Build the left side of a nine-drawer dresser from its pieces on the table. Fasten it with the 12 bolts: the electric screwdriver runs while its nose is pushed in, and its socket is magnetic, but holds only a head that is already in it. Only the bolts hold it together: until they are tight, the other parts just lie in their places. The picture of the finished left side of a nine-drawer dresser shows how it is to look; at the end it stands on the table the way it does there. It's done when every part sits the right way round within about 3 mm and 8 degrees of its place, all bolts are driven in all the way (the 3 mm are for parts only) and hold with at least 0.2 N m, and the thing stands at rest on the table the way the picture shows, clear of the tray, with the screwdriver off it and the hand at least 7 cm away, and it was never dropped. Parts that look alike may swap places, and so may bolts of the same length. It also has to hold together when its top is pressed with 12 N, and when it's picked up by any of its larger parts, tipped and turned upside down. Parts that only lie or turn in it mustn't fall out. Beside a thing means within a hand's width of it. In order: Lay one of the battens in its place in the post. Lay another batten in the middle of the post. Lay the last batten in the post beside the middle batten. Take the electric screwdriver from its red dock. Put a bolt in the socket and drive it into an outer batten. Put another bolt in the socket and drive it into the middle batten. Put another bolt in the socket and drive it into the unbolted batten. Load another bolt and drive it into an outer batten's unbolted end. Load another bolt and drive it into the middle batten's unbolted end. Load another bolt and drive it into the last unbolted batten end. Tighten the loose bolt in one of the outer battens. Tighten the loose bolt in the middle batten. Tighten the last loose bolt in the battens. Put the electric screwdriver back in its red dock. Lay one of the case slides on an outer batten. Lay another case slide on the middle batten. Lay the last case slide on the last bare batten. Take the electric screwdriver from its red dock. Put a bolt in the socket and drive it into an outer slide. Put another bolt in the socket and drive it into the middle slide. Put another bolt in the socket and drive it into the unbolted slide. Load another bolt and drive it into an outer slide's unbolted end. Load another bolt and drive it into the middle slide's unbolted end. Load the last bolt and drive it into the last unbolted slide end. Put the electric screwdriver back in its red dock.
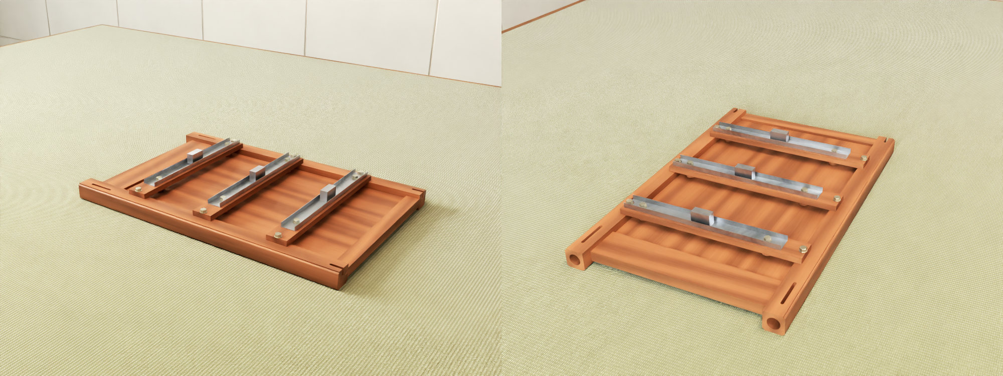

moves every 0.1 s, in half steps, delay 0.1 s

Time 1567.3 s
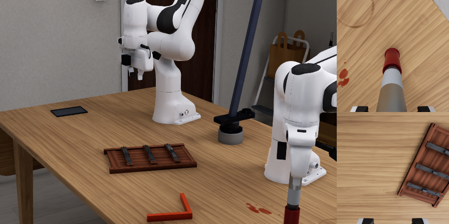C518 R474629746500600500556500417040e534538841 L586646565500600499481499402052e673573646

L498430501
L499426502
L499428504e498490508
L499436504
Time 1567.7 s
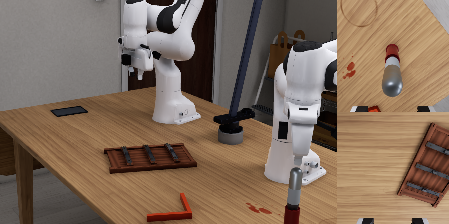C518 R474629746500600500556500417040e534538841 L586631565500600499481499402052e672570649

L501448502
L502460501
L501472498
L501482498
